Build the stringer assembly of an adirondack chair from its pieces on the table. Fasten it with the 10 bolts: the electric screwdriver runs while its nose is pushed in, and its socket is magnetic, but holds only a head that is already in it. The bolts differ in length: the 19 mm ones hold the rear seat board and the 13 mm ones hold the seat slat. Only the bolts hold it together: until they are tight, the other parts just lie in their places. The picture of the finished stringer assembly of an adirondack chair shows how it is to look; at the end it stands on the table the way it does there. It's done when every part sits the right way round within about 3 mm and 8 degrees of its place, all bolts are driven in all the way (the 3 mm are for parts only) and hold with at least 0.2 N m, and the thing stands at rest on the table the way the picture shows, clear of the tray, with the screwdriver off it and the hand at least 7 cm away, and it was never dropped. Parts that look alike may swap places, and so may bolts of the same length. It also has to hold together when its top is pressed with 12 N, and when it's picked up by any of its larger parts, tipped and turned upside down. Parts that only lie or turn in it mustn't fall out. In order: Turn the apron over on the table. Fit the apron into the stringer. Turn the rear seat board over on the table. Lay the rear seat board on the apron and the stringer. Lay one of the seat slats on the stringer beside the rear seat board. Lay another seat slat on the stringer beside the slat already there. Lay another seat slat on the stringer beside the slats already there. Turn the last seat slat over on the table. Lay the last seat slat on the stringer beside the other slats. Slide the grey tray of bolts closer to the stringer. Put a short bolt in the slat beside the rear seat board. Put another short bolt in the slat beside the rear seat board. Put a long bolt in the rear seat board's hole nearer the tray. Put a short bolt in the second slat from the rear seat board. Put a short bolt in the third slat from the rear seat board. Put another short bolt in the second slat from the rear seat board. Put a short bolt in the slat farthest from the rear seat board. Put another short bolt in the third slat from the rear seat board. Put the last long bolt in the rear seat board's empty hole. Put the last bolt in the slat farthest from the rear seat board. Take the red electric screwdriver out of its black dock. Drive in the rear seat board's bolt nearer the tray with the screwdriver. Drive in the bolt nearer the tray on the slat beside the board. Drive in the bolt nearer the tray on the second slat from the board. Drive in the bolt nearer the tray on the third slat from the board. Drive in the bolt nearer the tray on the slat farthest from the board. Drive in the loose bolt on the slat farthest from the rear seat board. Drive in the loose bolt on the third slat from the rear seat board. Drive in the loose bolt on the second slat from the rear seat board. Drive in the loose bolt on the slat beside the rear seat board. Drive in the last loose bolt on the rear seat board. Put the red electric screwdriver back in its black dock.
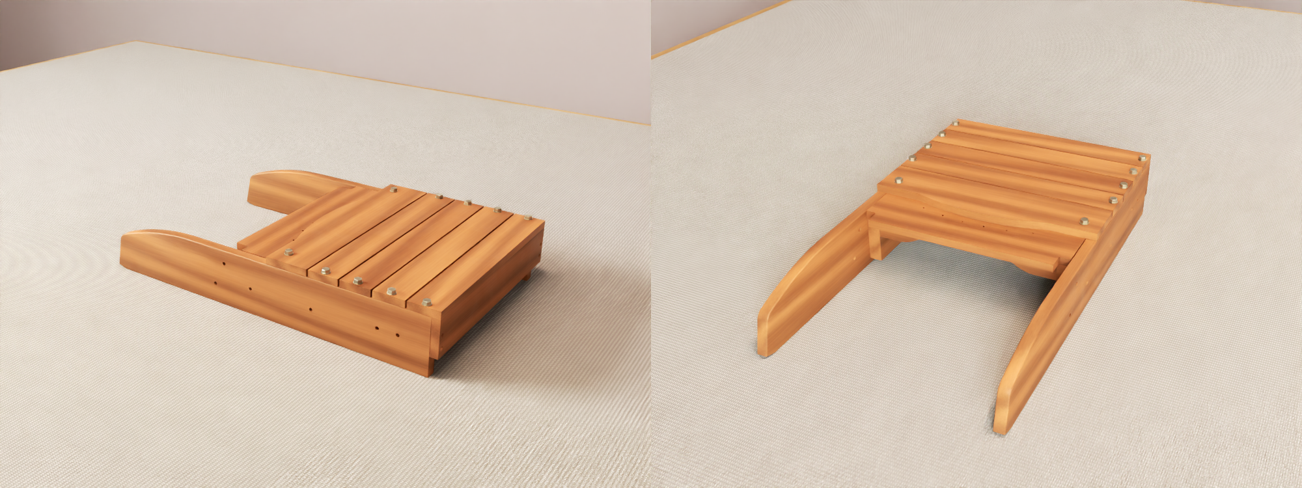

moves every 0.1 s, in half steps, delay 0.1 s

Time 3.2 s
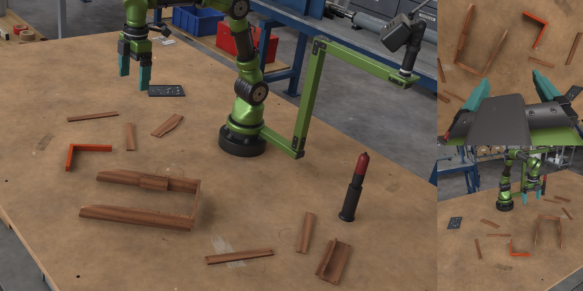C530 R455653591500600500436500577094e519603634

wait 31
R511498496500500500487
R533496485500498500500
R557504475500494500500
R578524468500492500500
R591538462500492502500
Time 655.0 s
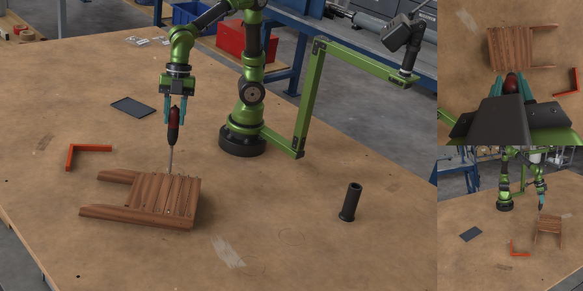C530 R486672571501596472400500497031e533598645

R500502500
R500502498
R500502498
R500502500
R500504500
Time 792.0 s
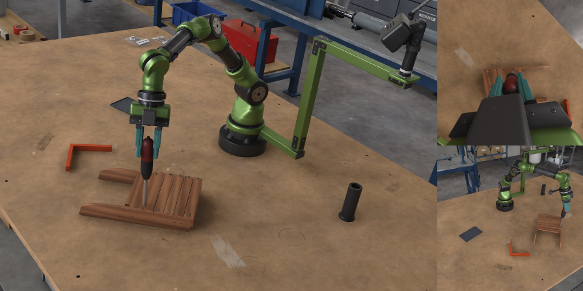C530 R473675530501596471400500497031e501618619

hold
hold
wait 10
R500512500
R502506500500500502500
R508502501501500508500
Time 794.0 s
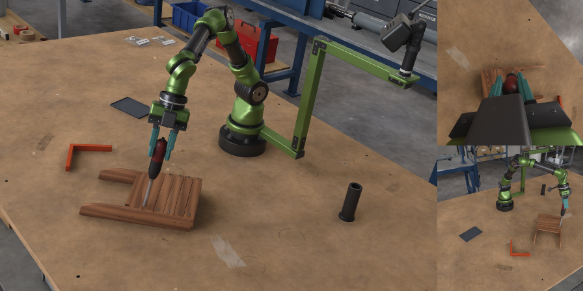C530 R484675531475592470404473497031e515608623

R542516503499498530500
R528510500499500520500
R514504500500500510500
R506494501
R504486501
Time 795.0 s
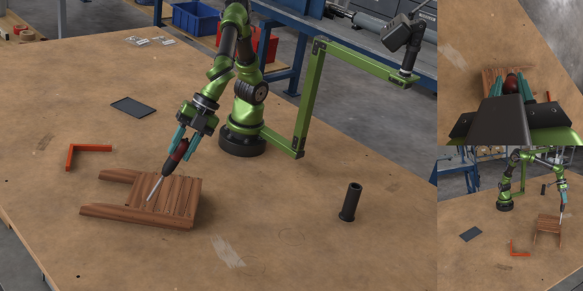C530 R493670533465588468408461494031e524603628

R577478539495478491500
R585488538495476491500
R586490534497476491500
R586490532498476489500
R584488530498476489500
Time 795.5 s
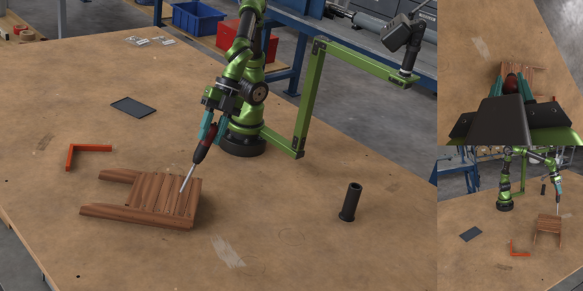C530 R514665542480589458408468476031e539598642

R583488527498476489500
R580490529498476489500
R580492531500476490500
R580490531499474492500
R580490531500474490500e541506533
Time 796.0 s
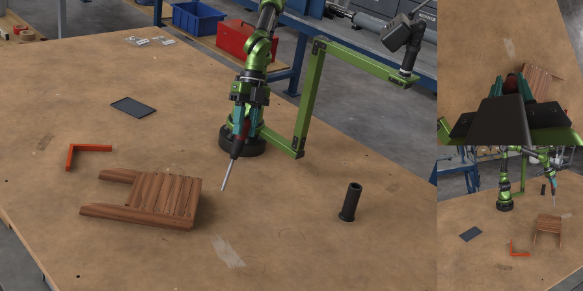C530 R539662551501589454415477453031e553598653

R580490531500476490500
R579488527500476490500
R581486525500474490500
R581488523502474490500
R584490520502474490500
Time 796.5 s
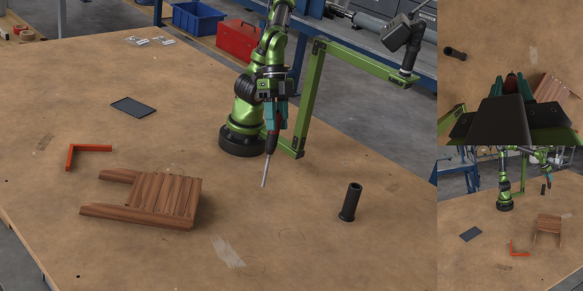C530 R561659558520588457426485434031e559599660

R582488517502476490500
R581488515502476488500
R581488513502474488500
R581490513502474490500
R583492513502474490500
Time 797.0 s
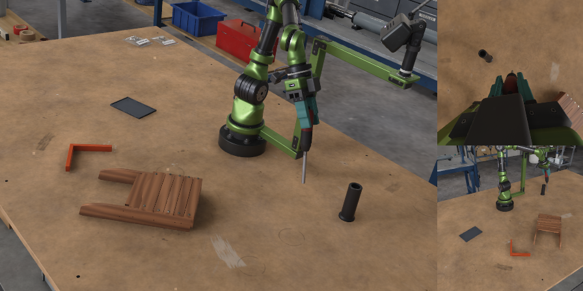C530 R581657562536586464441492420031e556599659

R583494513504474490500
R581494513504474490500
R577496514504476490500
R565500508501480492500
R550504502501486494500
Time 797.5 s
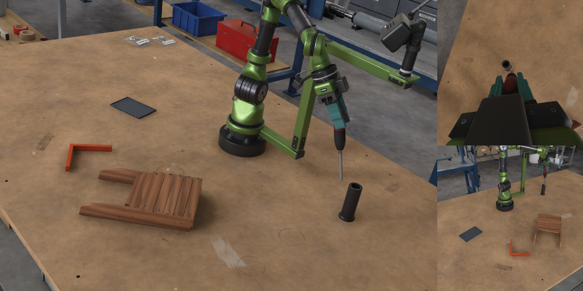C530 R604656565551583478462499407031e549597651

R526504500501492496500
hold
R500498500
hold
hold
hold
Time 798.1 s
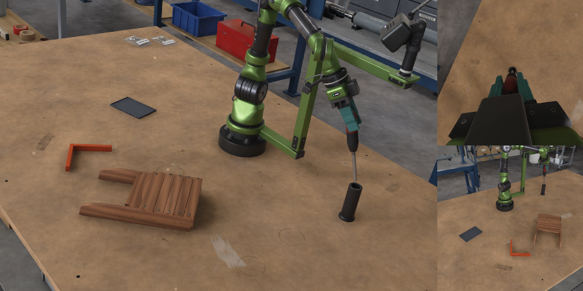C530 R608656565553582480466499406031e548597648

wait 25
R500500500
R504518499
R509536497
R515546494502500502500
R522546491505500509500
R528548488507500517500
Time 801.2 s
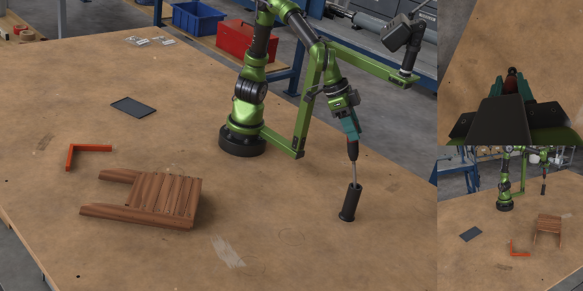C530 R611666564551584482466500406031e544598640

R536552488508500524500
R536556488508500524500
R530556489507500521500
R520542489505500519500
R516528490505502517500
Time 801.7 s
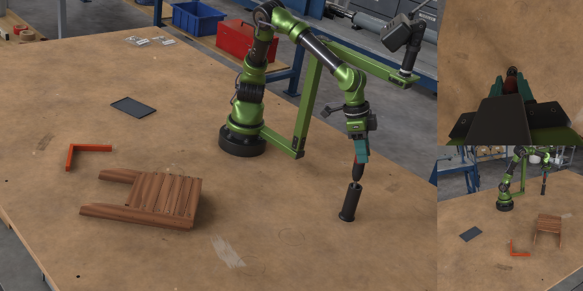C530 R620681561530595489466500406031e546604618

R511514494504502511500
R504506499
R500504500
R500506502
R502506502
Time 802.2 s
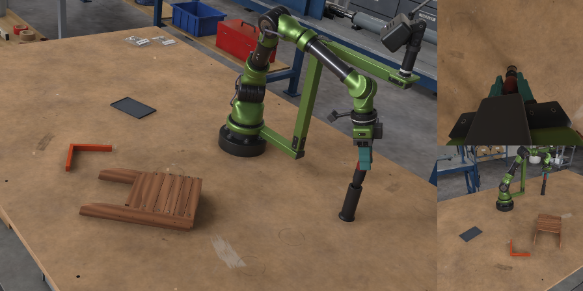C530 R621683560527596490465500406031e548606615

R502504502
R500502500
R500500500
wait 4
R500500500
R500502500
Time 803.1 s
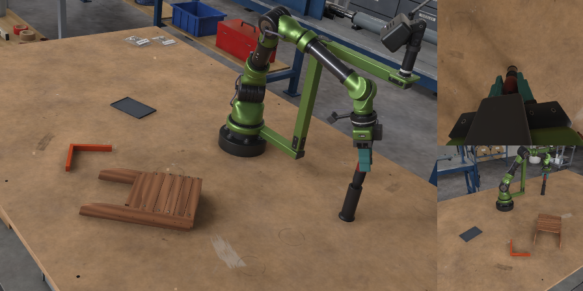C530 R621684560527596490465500406031e549607614

R500504500
hold
R500502500
R500504500500498500521
hold
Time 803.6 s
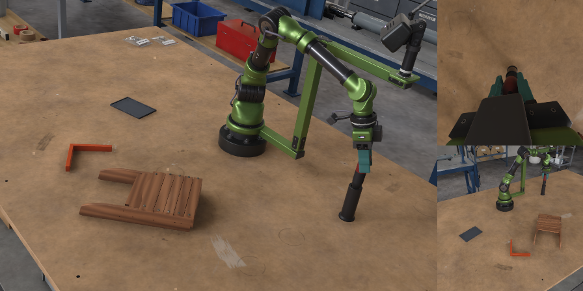C530 R621686560527596490466500406031e549607614

hold
hold
hold
hold
R500498500500502498512
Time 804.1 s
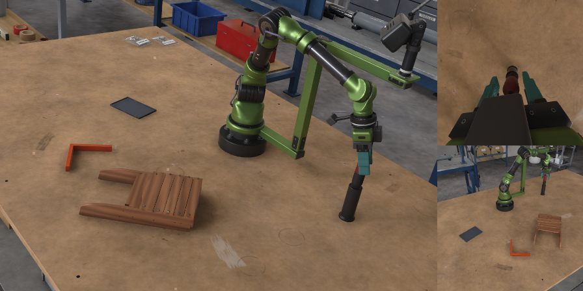C530 R621685560527596490466500406052e549607614

R496486501497502491500
R489470504493500483500
R478448511493498483500
R465434515496500487500
R463436516499500492500
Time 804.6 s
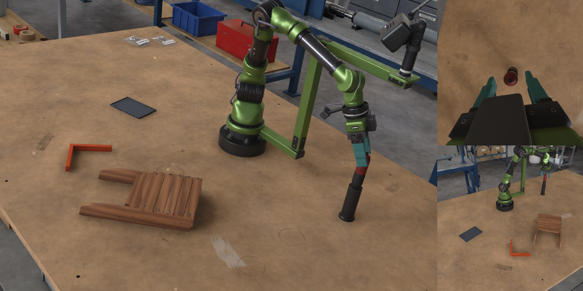C530 R617675562538591486465500406064e543602625

R469450515
R482472509500500500500
R493490503
hold
hold
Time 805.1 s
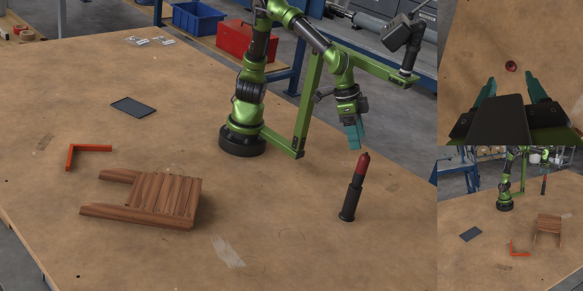C530 R612668565539591485465500406064e543599633

hold
hold
hold
hold
hold
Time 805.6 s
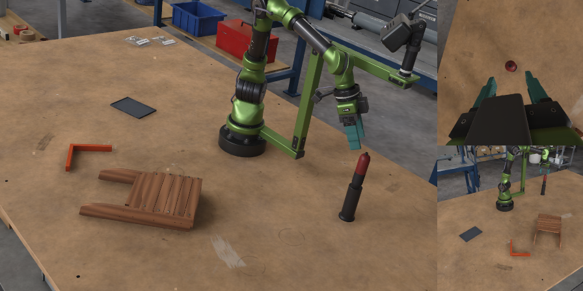C530 R612668564539591485465500406064e543599633

hold
hold
hold
hold
hold
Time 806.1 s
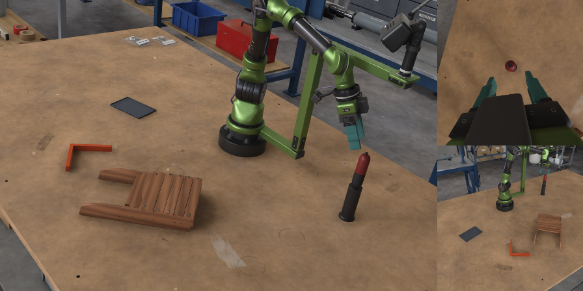C530 R612668564539591485465500406064e543599633

done
